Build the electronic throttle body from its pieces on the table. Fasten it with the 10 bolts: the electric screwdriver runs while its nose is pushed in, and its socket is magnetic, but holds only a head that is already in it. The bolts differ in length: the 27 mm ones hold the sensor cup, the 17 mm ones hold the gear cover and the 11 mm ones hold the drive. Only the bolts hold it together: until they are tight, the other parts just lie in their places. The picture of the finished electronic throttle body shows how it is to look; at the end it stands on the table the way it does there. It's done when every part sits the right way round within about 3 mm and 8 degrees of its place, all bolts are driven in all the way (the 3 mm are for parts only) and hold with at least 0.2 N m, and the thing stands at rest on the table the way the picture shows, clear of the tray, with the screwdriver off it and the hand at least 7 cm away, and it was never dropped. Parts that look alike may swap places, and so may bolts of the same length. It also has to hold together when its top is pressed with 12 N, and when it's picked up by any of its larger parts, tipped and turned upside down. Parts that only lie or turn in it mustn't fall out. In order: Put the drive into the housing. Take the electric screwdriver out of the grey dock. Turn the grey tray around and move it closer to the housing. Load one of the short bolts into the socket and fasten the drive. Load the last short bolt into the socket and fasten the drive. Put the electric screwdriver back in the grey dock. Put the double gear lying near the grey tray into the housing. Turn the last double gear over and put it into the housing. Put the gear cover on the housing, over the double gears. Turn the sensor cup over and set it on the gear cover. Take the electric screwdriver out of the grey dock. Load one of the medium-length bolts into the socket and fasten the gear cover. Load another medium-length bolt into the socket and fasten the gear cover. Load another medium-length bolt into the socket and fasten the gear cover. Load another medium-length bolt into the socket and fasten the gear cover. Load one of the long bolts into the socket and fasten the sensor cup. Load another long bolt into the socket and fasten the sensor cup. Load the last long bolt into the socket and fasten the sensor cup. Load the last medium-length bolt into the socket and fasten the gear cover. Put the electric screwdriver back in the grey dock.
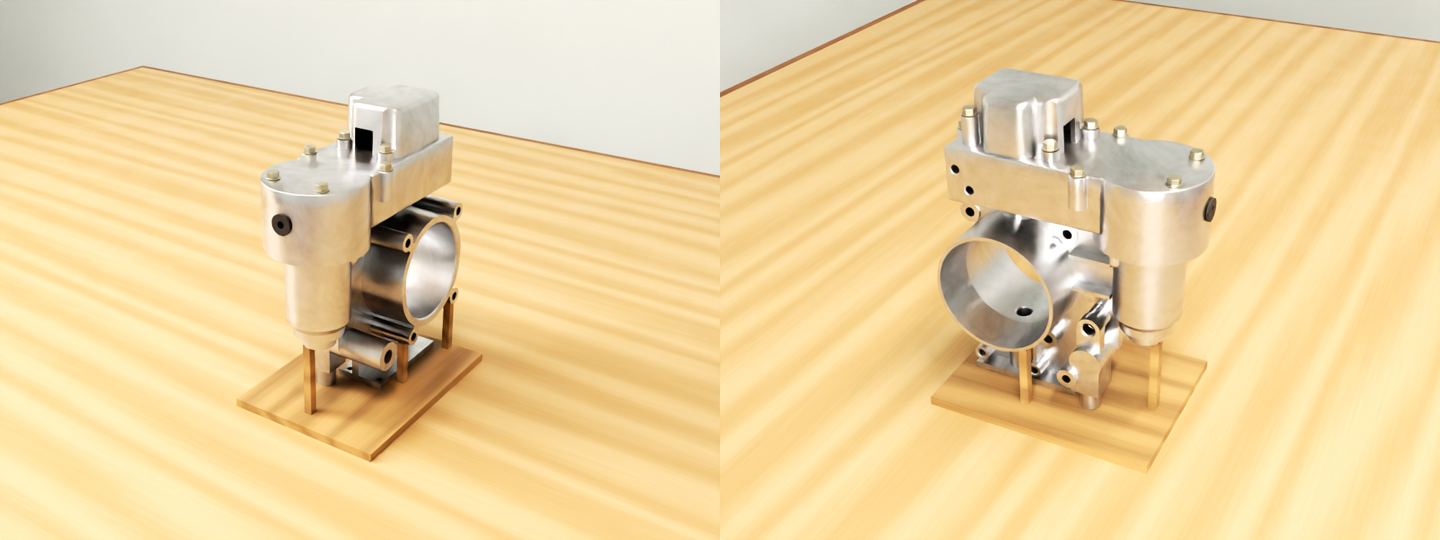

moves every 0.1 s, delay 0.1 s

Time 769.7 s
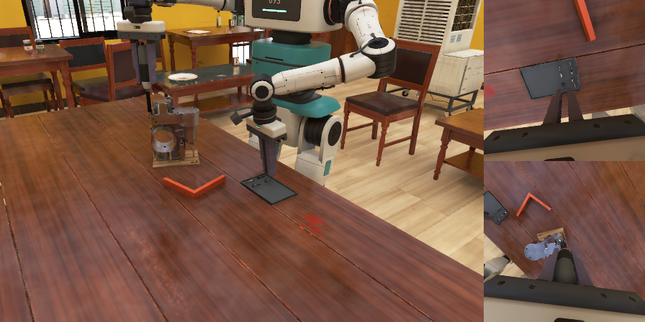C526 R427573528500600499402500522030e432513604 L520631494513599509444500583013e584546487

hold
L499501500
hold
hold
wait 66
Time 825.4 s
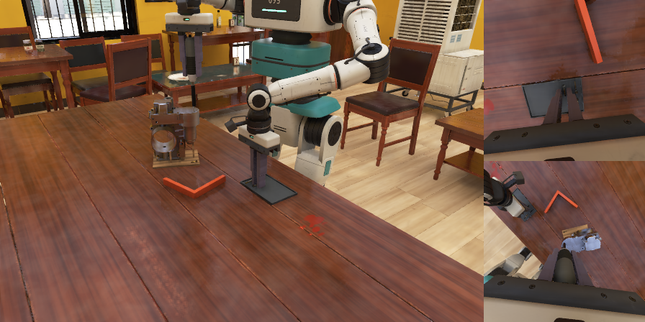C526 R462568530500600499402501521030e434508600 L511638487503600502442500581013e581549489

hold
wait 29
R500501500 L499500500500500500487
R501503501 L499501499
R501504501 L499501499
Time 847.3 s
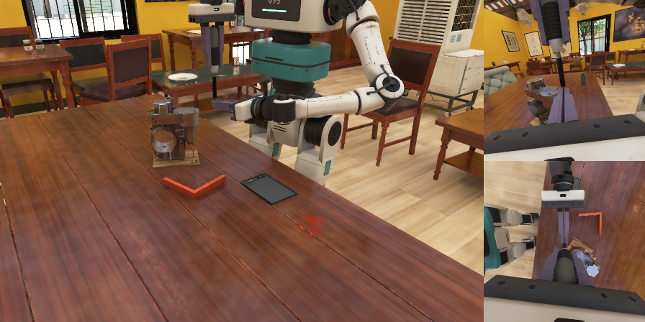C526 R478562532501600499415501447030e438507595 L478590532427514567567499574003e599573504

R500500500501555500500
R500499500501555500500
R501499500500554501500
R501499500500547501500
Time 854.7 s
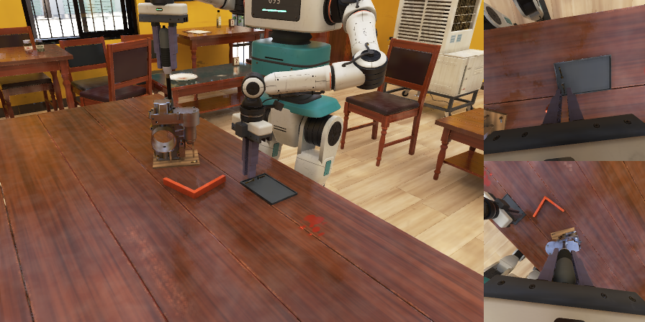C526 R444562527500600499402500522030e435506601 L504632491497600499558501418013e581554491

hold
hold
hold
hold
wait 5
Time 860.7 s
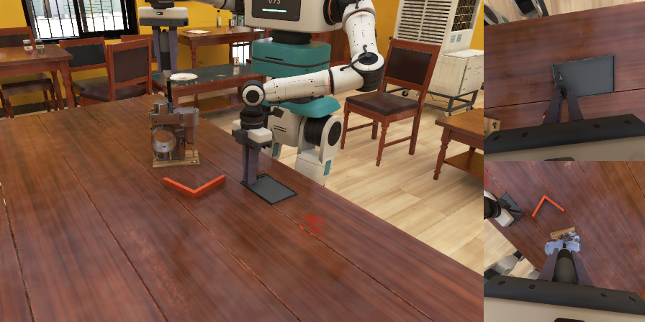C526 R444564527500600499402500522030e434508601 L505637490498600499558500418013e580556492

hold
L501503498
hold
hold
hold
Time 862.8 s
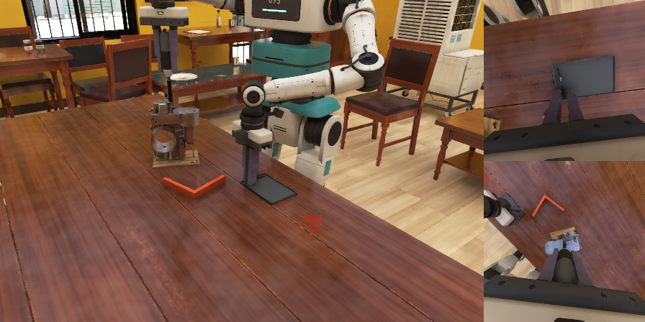C526 R444564528500600499402500522030e434507602 L505637490497600500558501418014e580556492

hold
hold
R500502499
hold
hold
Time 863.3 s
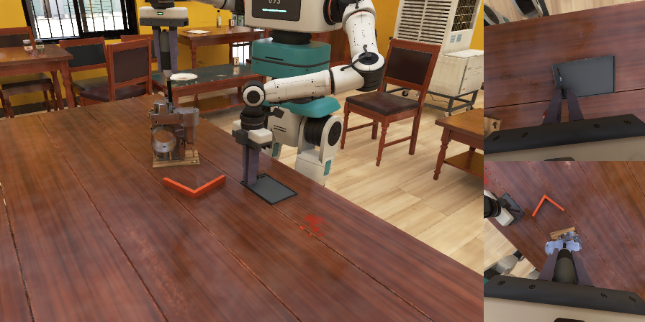C526 R444564528500600499402500522030e434508602 L505637490497600500558501418014e580556492

hold
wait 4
R500500500
R500497500
R500496499
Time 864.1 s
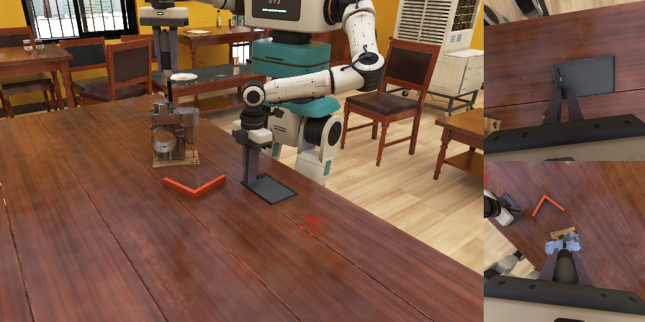C526 R444564528500600499402500522030e434508602 L505637490497600500558501418014e580556492

hold
R501499499
R500501499
R500503499
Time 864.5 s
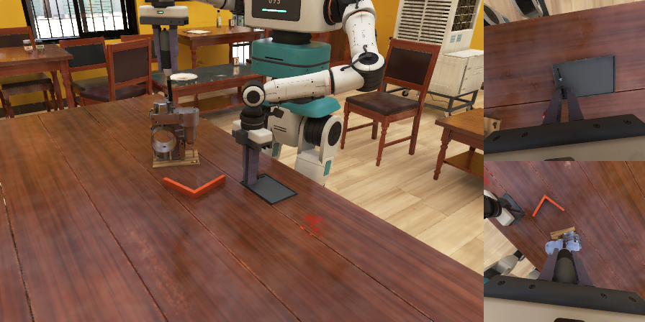C526 R444563528500600499402500522030e434507601 L505637490497600500558501418014e580556492

R500503500
R500502500
hold
hold
hold
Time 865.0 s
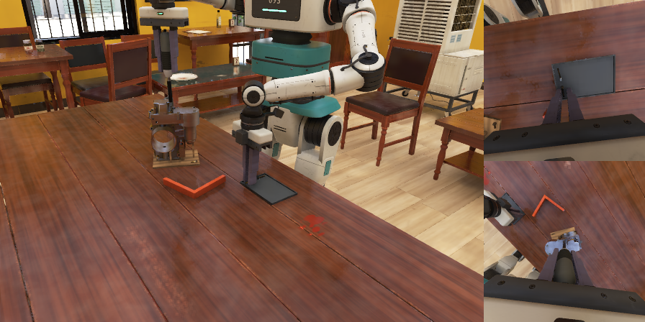C526 R444564528500600499402500522030e434508602 L505637490497600500558501418014e580556492

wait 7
R500500500
R500497500
R500497499
R501497498
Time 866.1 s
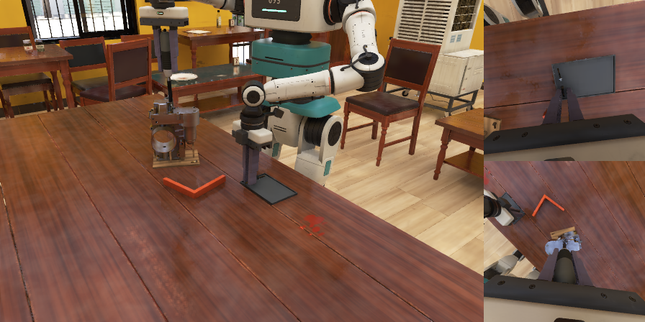C526 R444564528500600499402500522030e434507602 L505637490498600500558501418014e580556492

R501499499
R500500499
R500502500
R500503500
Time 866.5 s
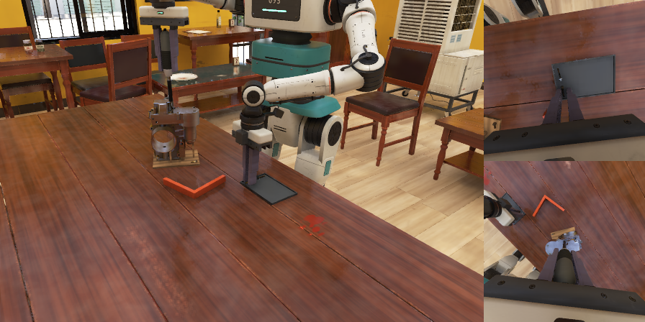C526 R444564527500600499402500522030e434507601 L505637490497600500558501418014e580556492

hold
hold
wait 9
R500500499
R499498499
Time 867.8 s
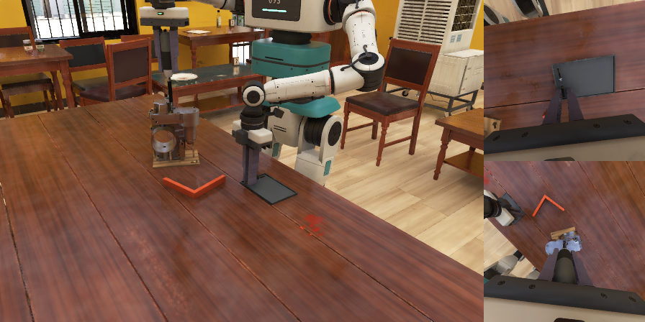C526 R445564527500600499402500522030e434508601 L505637490497600500558501418014e580556492

R499497499
hold
R500499498
R499500498
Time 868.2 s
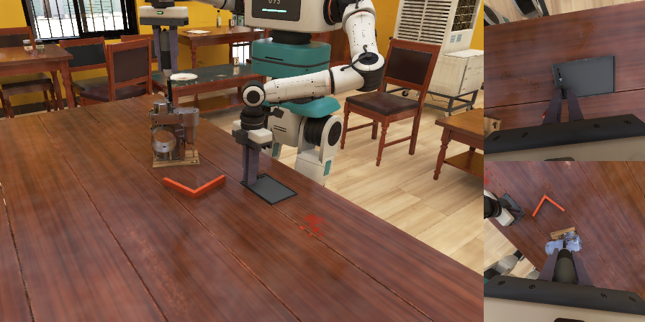C526 R444564527500600499402500522030e434507601 L505637490497600500558501418014e580556492

R499502499
R500503499
hold
R500502500
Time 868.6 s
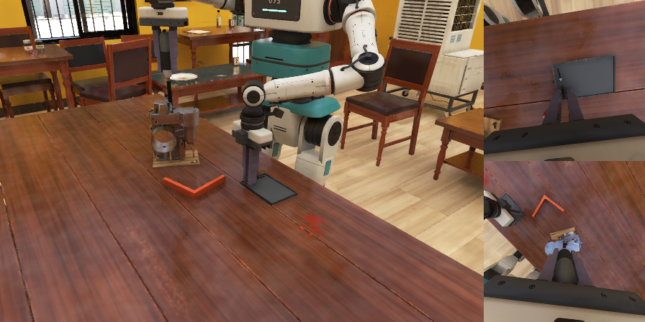C526 R444564527500600499402500522030e434508601 L505637490497600500558501418014e580556492

hold
hold
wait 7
R500500500
R501498500
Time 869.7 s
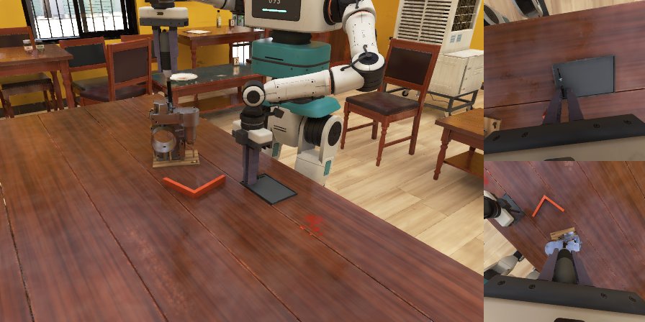C526 R444564527500600499402500522030e434508601 L505637490497600500558501418014e580556492

R501497500
R501497500
R500499500
R499501500
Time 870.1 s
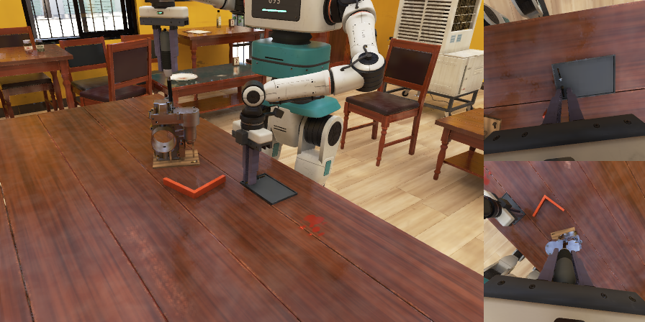C526 R445564527500600499402500522030e434507601 L505637490497600500558501418014e580556492

R499502500
R500503499
hold
hold
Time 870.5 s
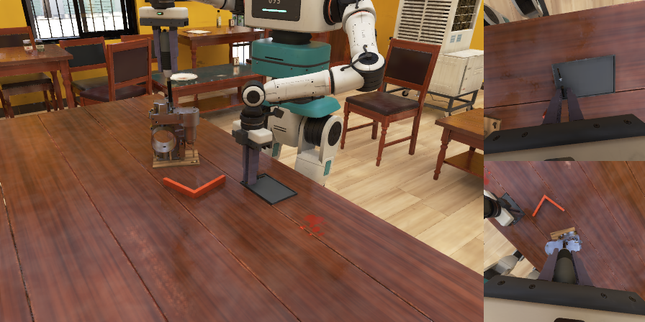C526 R444564527500600499402500522030e434508601 L505637490497600500558501418014e580556492

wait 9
R500500499
R500498499
hold
R501498499
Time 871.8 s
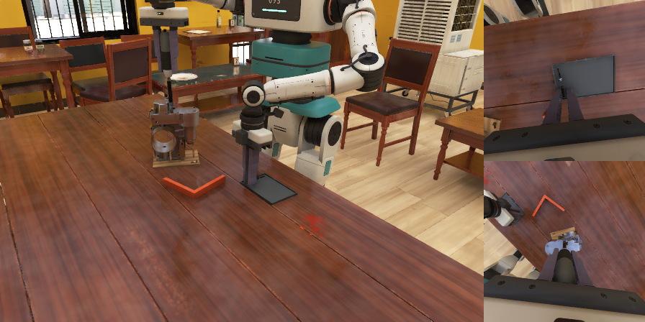C526 R444564527500600499402500522030e434508601 L505637490497600500558501418014e580556492

hold
R501500499
R500502499
R500503499
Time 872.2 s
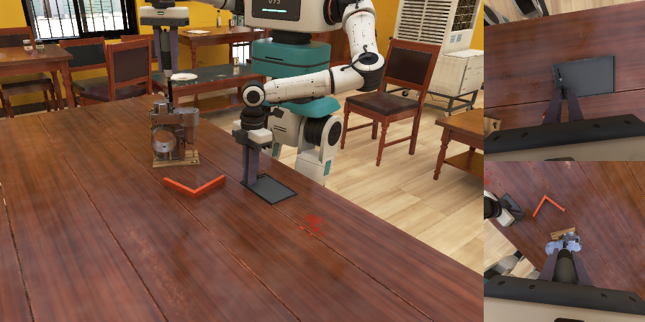C526 R445564527500600499402500522030e434507601 L505637490497600500558501418014e580556492

hold
hold
hold
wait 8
R500499500
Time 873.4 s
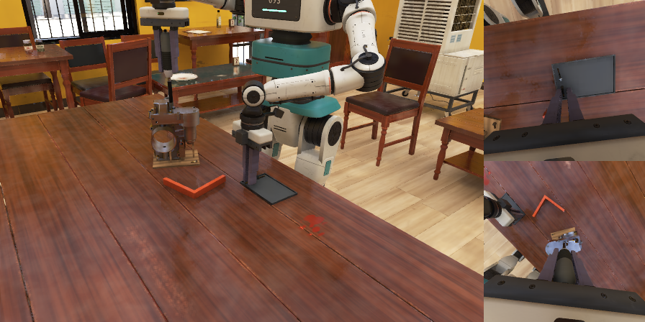C526 R445564527500600499402500522030e434508601 L505637490497600500558501418014e580556492

R500497500
R499497500
hold
R500501500
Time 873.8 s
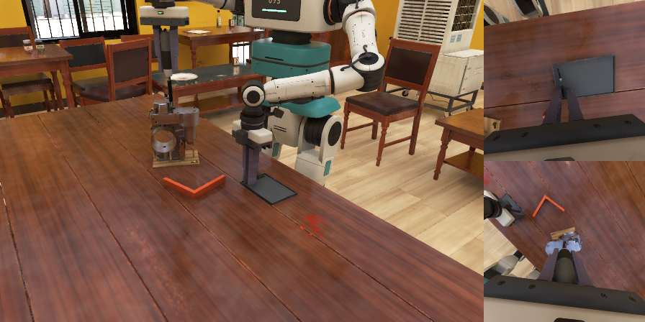C526 R445564527500600499402500522030e434507601 L505637490497600500558501418014e580556492

R500502500
R500503500
R499503500
hold
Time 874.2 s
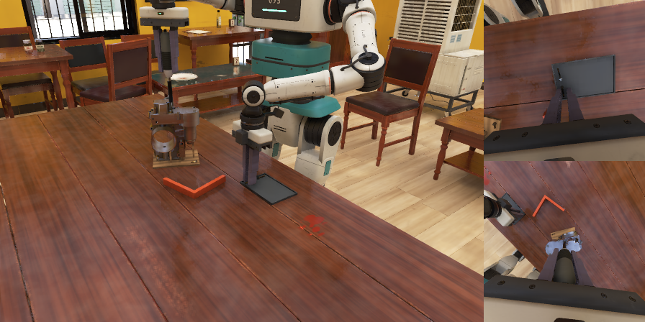C526 R445564527500600499402500522030e434508601 L505637490497600500558501418014e580556492

hold
R500503500500500500500
hold
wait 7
R499502499
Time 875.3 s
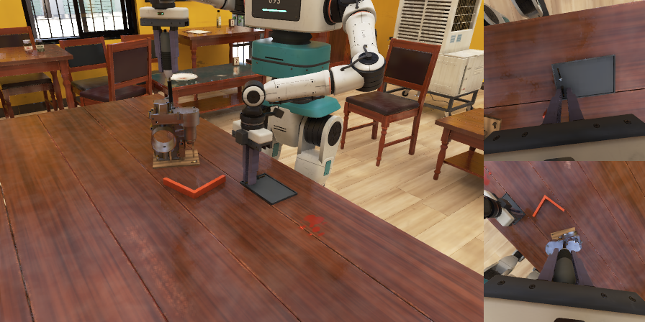C526 R445564527500600499402500522030e434508602 L505637490497600500558501418014e580556492

R499499500
R500497500
R500497501
R500498501
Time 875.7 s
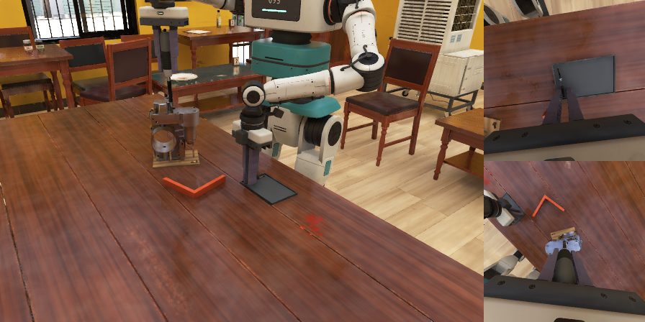C526 R444564527500600499402500522030e434508602 L505637490498600500558501418014e580556492

R499500501
R499502500
R500503500
R500502500
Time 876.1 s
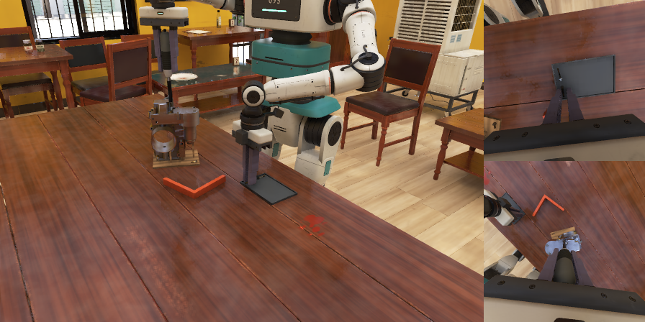C526 R444564528500600499402500522030e434508602 L505637490497600500558501418014e580556492

hold
hold
R500502499
hold
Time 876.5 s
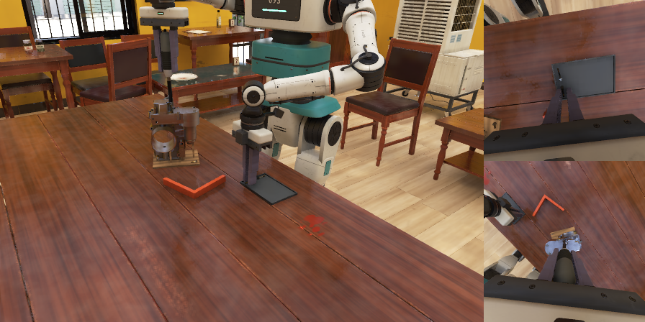C526 R444564528500600499402500522030e433508602 L505637490497600500558501418014e580556492

hold
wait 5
R500501500
R500498499
R500497499
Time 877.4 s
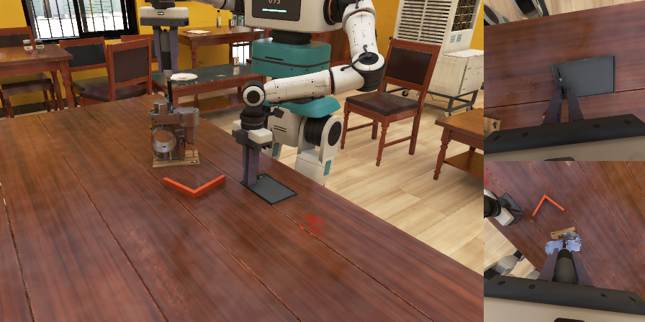C526 R444564528500600499402500522030e434508602 L505637490497600500558501418014e580556492

R501497499
hold
R501500499
R501502499
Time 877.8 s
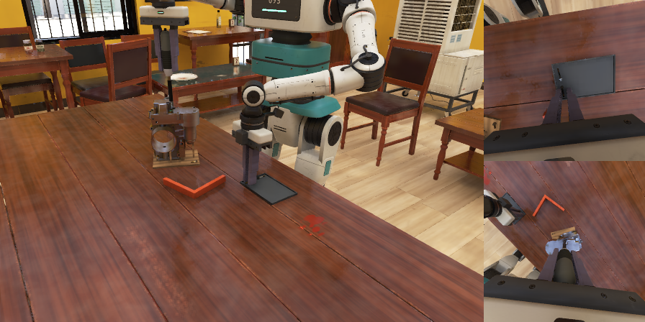C526 R445564528500600499402500522030e434507602 L505637490497600500558501418014e580556492

R500503499
R500502499
hold
hold
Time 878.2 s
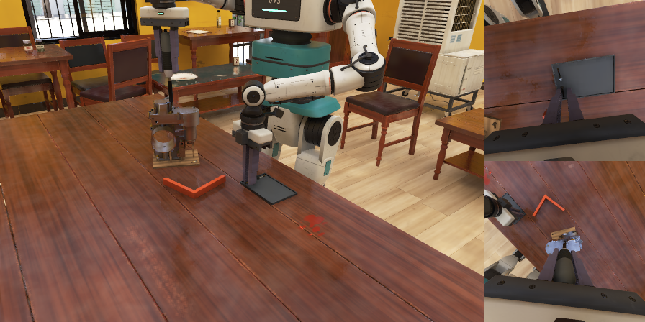C526 R445564528500600499402500522030e434508602 L505637490497600500558501418014e580556492

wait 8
R499501500
R499498500
R499497499
R498497498
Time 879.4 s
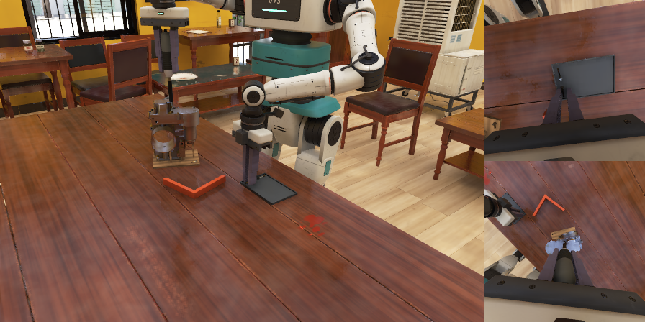C526 R445564528500600499402500522030e434508602 L505637490497600500558501418014e580556492

R499499498
R499501498
R500502499
R501502499
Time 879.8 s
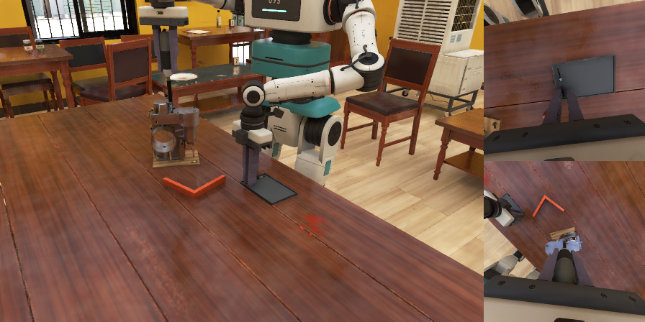C526 R444564527500600499402500522030e434508601 L505637490497600500558501418014e580556492

R501502500
R500502500
hold
hold
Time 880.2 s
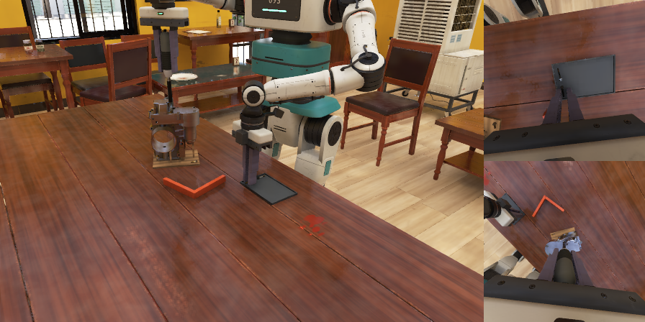C526 R444564527499600499402500522030e434508601 L505637490497600500558501418014e580556492

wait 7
R500500499
R500498499
R501497500
R501497501
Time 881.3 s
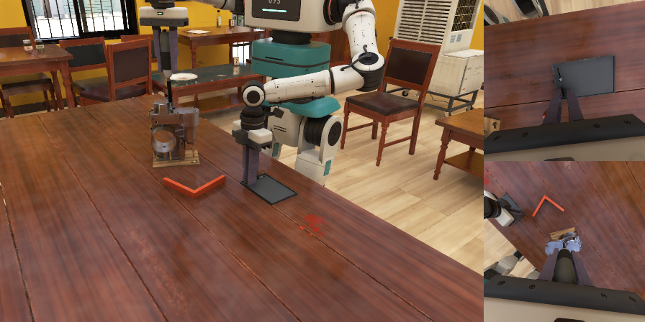C526 R444564527500600499402500522030e434508601 L505637490497600500558501418014e580556492

R501499502
R500502501
R500503500
R500503500
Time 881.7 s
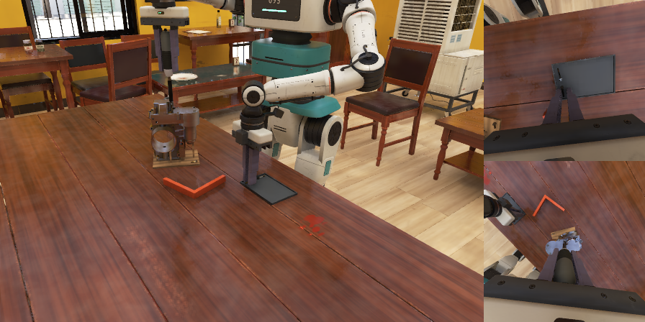C526 R445564528500600499402500522030e434508602 L505637490497600500558501418014e580556492

hold
hold
hold
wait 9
R500501500
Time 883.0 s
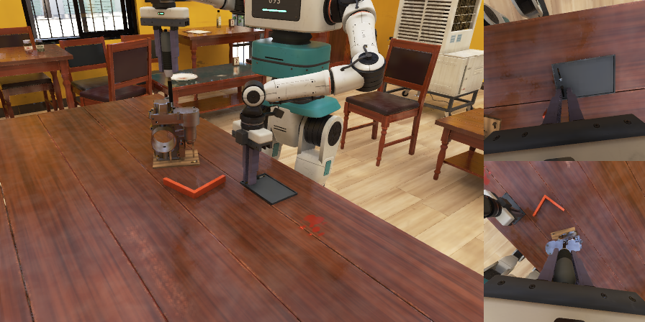C526 R445564528500600499402500522030e434508602 L505637490497600500558501418014e580556492

R499499499
R499498499
R500497499
R500497500
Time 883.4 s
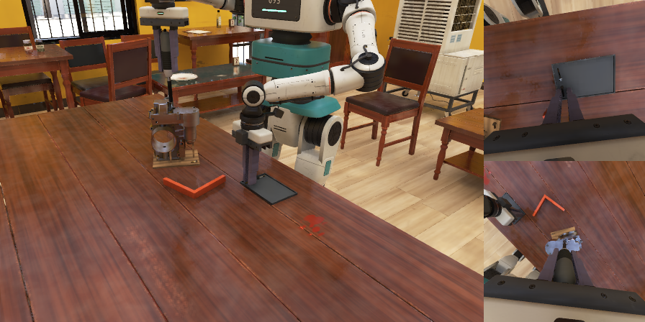C526 R444564528500600499402500522030e434508602 L505637490498600500558501418014e580556492

hold
hold
hold
hold
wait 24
